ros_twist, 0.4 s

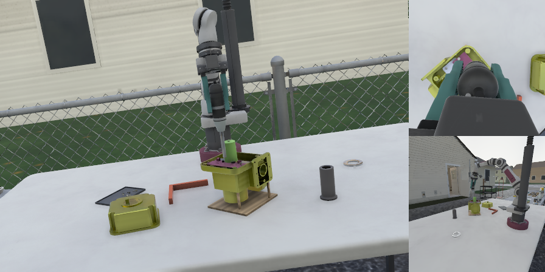R 547 1 1063, 31 1 -95, 3 -100 0, 35. Camera 1689 -28 1258, -97 -2 -23, 2 99 -14

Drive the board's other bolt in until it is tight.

twist: {linear: {x: -0.022, y: 0.061, z: -0.020}, angular: {x: 0.00, y: 0.00, z: 0.00}}
gripper: {position: 0.000}
